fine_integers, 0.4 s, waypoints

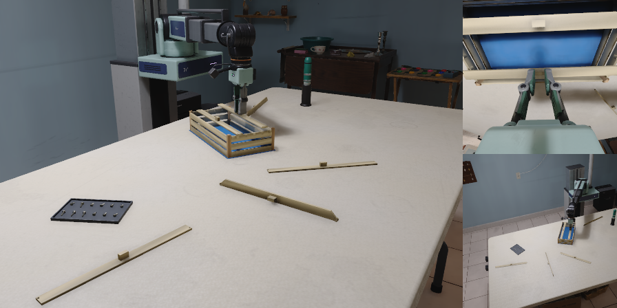R 657 -408 101, -1 -1 -100, -87 49 0, 17. Base. Camera 1399 -1550 449, -53 78 -35, 83 56 -1
65728,-40796,10056,15763,-27040,83,1683,0,0,0

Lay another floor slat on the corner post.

65728,-40796,9256,15499,-27133,100,861,0,0,0
